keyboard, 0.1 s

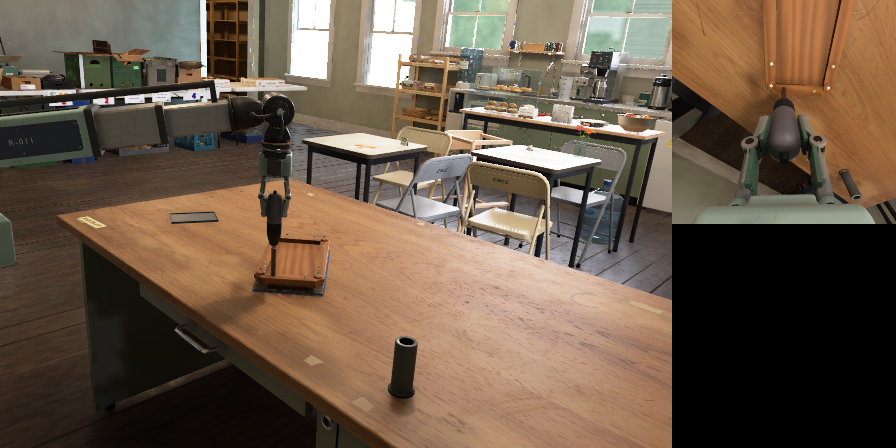R -120 374 1240, 0 100 0, 100 0 5, 34. Base. Camera 578, 2 31 95, 100 -6 0

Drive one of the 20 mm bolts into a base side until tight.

> x10
